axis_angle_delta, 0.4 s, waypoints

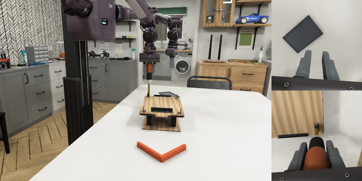R 417 -26 211, 0 -1 -100, -96 -28 0, 34. L 467 291 227, -1 0 -100, -1 -100 0, 20. Base. Camera 778 -1045 395, -39 89 -25, 92 40 1

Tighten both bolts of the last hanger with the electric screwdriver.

right position: 0.0 -0.1 -0.2; rotation: -0.68 -0.72 -0.16 0.1; gripper: 0.0
left position: -0.1 0.0 0.0
base: 0.0 -0.1 0.0
